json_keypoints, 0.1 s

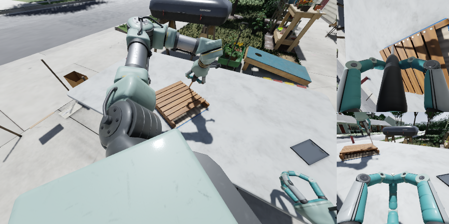R 504 -41 867, 34 93 -14, 79 -36 -50, 0, tips 0 -7 133, 7 4 133, -6 4 132. L 466 538 954, 18 47 -86, 22 -87 -43, 27, tips 0 21 132, 18 -14 133, -18 -10 132. Base. Head 64 50. Camera 59 71 1351, 28 57 -77, 90 -44 0
{"right": {"points": [463.1, -152.3, 883.9, 495.9, -37.0, 871.9, 511.6, -44.3, 861.9], "thumb": [0.0, -7.0, 133.2], "index": [7.0, 4.0, 133.4], "middle": [-6.1, 4.1, 131.5]}, "left": {"points": [444.8, 481.0, 1058.0, 471.1, 516.9, 944.1, 460.8, 558.3, 964.6], "thumb": [0.0, 21.4, 132.2], "index": [18.3, -13.7, 132.5], "middle": [-18.3, -9.8, 132.0]}, "base": [0.0, 0.0, 0.000], "head": [1.117, 0.880]}

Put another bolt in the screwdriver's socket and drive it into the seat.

{"right": {"points": [463.0, -152.3, 883.9, 495.7, -37.0, 872.0, 511.4, -44.3, 862.0], "thumb": [0.0, -2.3, 130.0], "index": [1.1, 0.9, 129.4], "middle": [-2.7, 1.6, 129.0]}, "left": {"points": [445.1, 480.2, 1057.2, 469.5, 522.1, 946.3, 462.4, 550.5, 960.2], "thumb": [1.0, 5.3, 120.3], "index": [-0.7, 3.2, 115.5], "middle": [-3.1, -1.2, 121.1]}, "head": [1.115, 0.880]}
